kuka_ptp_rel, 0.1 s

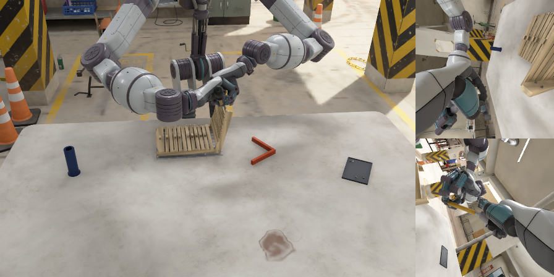R joints 51 48 -41 80 -33 75 58, 688 -202 336, 32 80 -51, -49 60 63, 0, tips 86 117 98, 31 58 100, 7 49 87. L joints 58 27 -69 114 54 -41 -52, 566 -201 268, 63 -39 -67, 42 90 -13, 0, tips 25 -50 133, 28 -66 135, 9 -56 79. Torso joints 561. Base. Camera 1711 -815 966, -75 37 -54, 44 90 0

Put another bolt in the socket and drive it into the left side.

L: PTP_REL {A1 0.59, A2 -0.26, A3 -0.11, A4 -0.47, A5 1.27, A6 -0.93, A7 0.31}
